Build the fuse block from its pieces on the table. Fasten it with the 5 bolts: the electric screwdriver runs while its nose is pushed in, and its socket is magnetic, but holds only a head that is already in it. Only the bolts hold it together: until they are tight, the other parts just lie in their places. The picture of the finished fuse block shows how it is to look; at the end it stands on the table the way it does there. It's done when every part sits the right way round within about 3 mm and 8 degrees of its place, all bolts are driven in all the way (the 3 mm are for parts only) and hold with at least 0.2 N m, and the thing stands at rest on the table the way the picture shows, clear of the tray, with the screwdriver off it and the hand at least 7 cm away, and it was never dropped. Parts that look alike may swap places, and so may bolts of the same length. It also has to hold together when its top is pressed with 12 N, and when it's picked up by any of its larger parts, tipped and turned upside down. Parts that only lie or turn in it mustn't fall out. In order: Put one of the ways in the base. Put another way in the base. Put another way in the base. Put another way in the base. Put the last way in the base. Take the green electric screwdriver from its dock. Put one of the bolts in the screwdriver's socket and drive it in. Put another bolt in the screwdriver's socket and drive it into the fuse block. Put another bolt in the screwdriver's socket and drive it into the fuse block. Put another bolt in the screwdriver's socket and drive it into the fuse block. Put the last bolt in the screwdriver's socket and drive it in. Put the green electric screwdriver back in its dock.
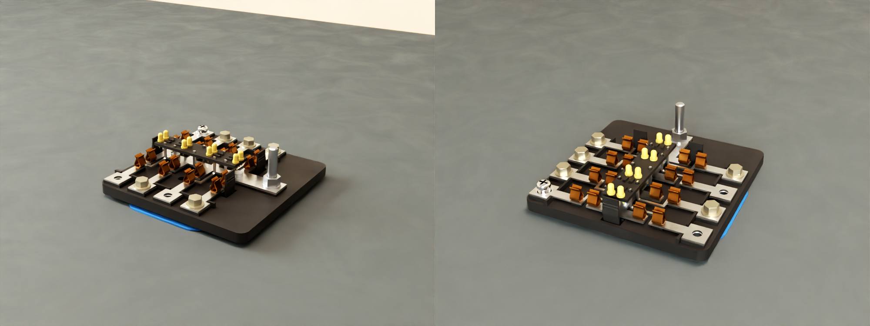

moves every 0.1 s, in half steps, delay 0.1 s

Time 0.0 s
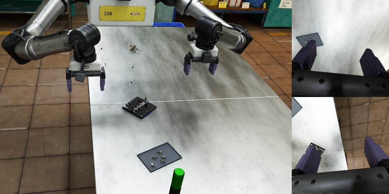C535 R468645463501600501402501481094e403631501 L570648509500600500598500520094e619634565

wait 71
R500502500 L500502500
Le501492506
hold
Re495482507 Le499480512
Re496480509 Le500478514
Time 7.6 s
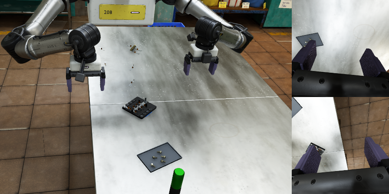C535 R468645463501600500402501481094e403630502 L570648509500600500598500520094e620633565

Re495474511 Le500470514
Re496480509 Le500476514
Re497480508 L500500500e499478512
R500500500
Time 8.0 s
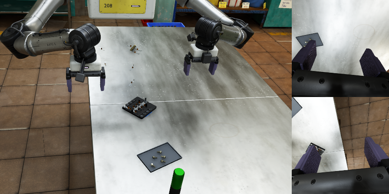C535 R468646463501600501402501481094e402626503 L570648509500600500598500520094e619628568

R500498500e498488503 L500498500e498486506
hold
hold
hold
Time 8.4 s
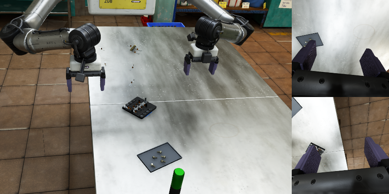C535 R468646463501600500402501481094e401623504 L570648509500600500598500520094e619626569

hold
hold
hold
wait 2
R495502507500496500500 L498504506500508500500e508488506
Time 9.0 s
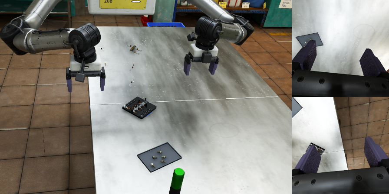C535 R468646463501600501402501481094e401623504 L570648509500600500598500520094e619626569

R490504518498490499500e477492506 L495508514497520500500e518474510
R479510534497478500500e451480510 L492512521496538499500e527460517
R468514549496464499500e432470516 L490516528493554500500
R459520562495444497500 L490516532492570501500
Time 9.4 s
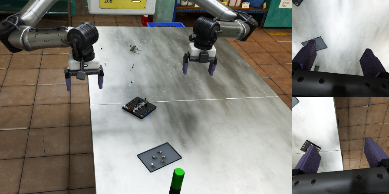C535 R464647469501600498406500467094e393620506 L569650513500600497600500496094e624620572

R453524570493428495500 L487520535490582503500
R453526574493420493500e415496548 L486520537489588505500
R454524573493418493500 L487520535491590506500e520488538
R452522572496418492500 L487518532493580507500
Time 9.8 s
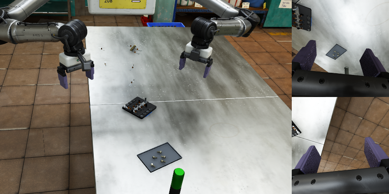C535 R456652482506600495431501428094e380619513 L567654519495599492584500446094e626619578

R452522572496420492500 L489516529494568505500e511498532
R455522568497434493500e434496559 L492516526497550505500
R460518560499448494500 L493512520498532503500
R473514542501468496500 L498506510499516502500
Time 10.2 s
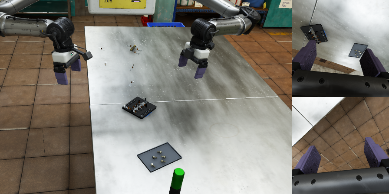C535 R446656496513599497476500403094e365617525 L564657524487599492553500415094e629618584

R484508526500482497500
R494504513501492498500
hold
R500500500500500500500
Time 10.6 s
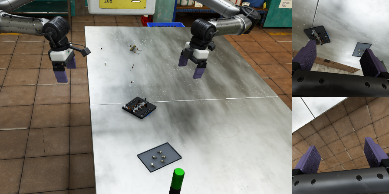C535 R443658501515599499488501401094e359615530 L564657525486599492549500413094e629618585

hold
hold
B496500500
B484500500
B468500500
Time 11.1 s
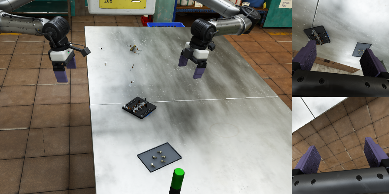C535 R443658501515599499488501401094e359615531 L564657525486599492550500413094e629618586

B453500500
B445501500
B444501501
B452500501
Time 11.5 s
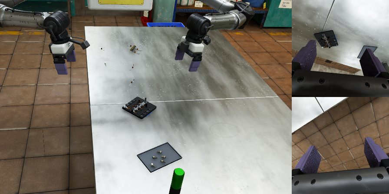C535 R440658518515599499488501401094e356615547 L561657542486599492550500413094e626618602

B466500500
B483500500
hold
hold
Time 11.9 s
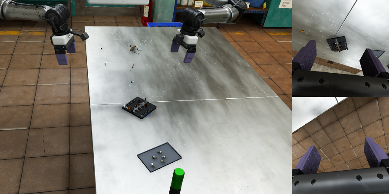C535 R437658534515599499488501401094e353615562 L558658558486599492550500413094e623618617

hold
hold
hold
hold
